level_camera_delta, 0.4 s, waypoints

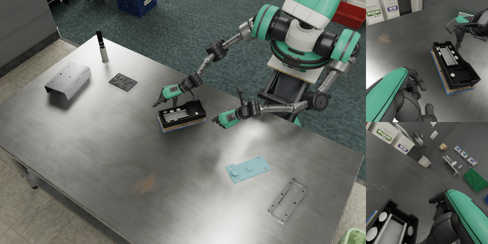R -104 1243 1129, -36 93 0, -90 -35 -27, 70, tips 15 -11 123, 15 104 124, 6 43 74, -10 40 66, -21 39 60. L 185 1226 1035, -12 79 60, 91 -15 38, 16, tips 17 -25 107, 17 -69 108, 6 -43 74, -9 -40 66, -22 -39 60. Base. Camera 1349, 0 77 63, 100 1 0

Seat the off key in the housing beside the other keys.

R501501500500498494485t500511501i500489501m499500500r500500500l500500500 L500500500500500500499t500500500i500501500m500500499r500501500l501500500 B500500500
